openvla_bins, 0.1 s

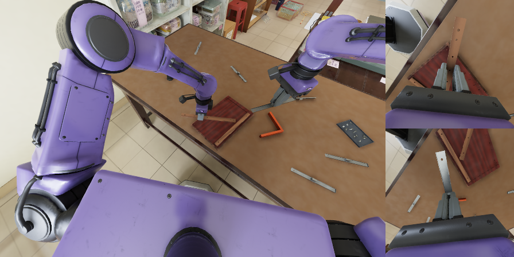R 308 -99 478, 0 48 88, -31 -83 45, 7. L 41 -64 670, -1 48 88, 12 -87 47, 18. Base. Camera 639, 0 -48 -88

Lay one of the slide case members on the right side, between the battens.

128 128 128 128 128 128 0 133 126 131 128 116 107 0 128 128 128
